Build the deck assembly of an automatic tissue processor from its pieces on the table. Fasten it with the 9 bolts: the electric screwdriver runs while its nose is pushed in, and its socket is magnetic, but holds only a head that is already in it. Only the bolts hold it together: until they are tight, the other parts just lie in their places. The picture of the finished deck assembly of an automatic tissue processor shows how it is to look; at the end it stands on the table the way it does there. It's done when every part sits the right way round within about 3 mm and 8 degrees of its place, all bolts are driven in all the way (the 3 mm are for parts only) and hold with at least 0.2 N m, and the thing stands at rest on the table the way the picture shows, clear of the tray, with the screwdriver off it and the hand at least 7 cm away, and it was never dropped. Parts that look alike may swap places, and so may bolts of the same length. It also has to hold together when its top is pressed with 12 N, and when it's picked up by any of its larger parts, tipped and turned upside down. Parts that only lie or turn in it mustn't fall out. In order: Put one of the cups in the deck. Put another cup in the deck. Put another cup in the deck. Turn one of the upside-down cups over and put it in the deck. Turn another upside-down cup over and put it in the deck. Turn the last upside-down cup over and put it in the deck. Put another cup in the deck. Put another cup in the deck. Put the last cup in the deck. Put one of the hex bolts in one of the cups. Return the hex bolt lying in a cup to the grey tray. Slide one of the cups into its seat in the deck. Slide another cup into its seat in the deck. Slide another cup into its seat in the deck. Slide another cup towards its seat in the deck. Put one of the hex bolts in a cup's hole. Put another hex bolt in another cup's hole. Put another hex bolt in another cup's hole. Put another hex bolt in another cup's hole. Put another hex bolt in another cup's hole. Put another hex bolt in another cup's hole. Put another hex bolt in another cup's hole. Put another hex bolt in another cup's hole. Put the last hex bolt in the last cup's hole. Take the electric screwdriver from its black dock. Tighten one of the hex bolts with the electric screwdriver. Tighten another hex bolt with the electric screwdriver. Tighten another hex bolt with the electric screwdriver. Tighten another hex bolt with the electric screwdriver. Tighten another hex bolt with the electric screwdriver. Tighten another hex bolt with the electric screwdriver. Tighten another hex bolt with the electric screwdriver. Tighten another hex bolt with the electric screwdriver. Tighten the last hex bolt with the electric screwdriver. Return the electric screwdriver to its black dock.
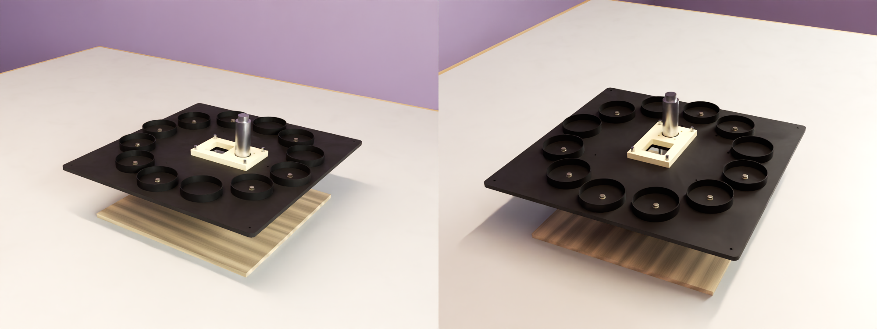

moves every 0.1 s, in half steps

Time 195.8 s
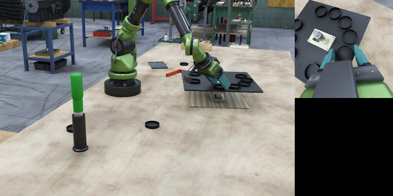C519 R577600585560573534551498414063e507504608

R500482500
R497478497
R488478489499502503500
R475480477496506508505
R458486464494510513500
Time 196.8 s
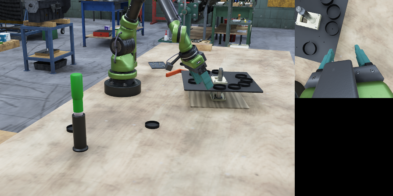C519 R555595566546587515533499406068e499499612

R415524436492518526500
R413528437495520527500
R416530440495520527500
R419532443494520525500
R419536448496520525500
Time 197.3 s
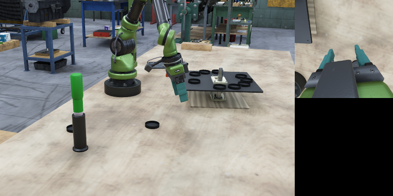C519 R531603549525597503516499401068e502502608

R417540450498518526500
R420542451498518526500
R426542458499518522500
R438538466500514517500e529532469
R454532476499510515500
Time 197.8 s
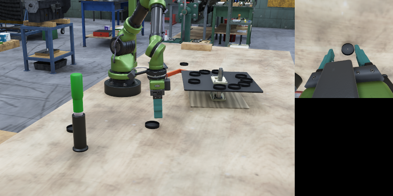C519 R512613538506600500500500400068e509510598

R476524485499506509500
R489514491499504504500
hold
hold
R500500500
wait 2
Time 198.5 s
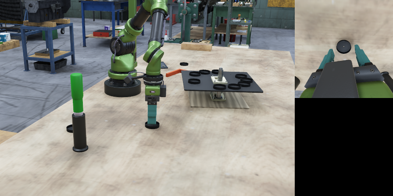C519 R507618535500600500496500400068e511512596

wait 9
R500504500
R500514500
R501520502
R501520502
R500518500
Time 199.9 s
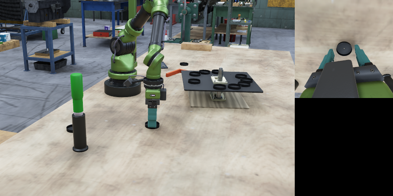C519 R507621535500600500496500400068e512514594

R500514500
R500508500
R500504500
R500502500
hold
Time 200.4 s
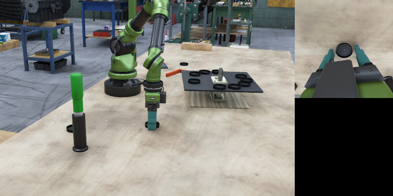C519 R507623535500600500496500400068e512515593

R500500500500500500460
R500500500500500500460
R500500500500500500460
hold
R500500500500500500460
R500500500500500500490
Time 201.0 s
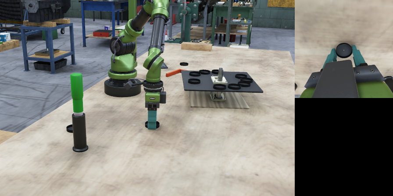C519 R507623535500600500496500400051e512515593

R500500500500500500490
R500500500500500500490
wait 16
R500496500
R500492500
R500488500
R503482501
R509472508
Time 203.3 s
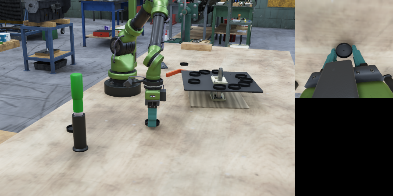C519 R507621535500600500496500400051e512514595

R520462516500502500500
R533456529500504500500
R547450539500506500500
R560446551502508499500
R567448559503508501500
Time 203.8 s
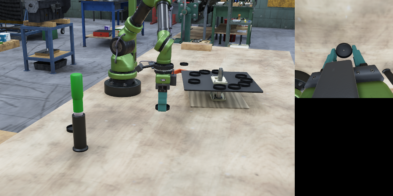C519 R518608544500600500491500400051e511506608

R568454563501508502500
R569460565500510500500
R570464567502510499500e495486554
R570468569502510499500
R571474573500510500500
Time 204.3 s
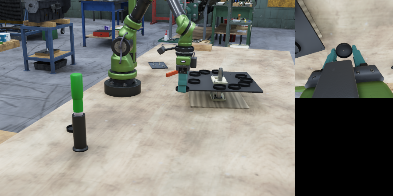C519 R537597562500600500482500402051e509501624

R571484577500510500500
R570492580502510499500
R565502577502510499500
R558510569502508499500
R547518558500508500500e520512529
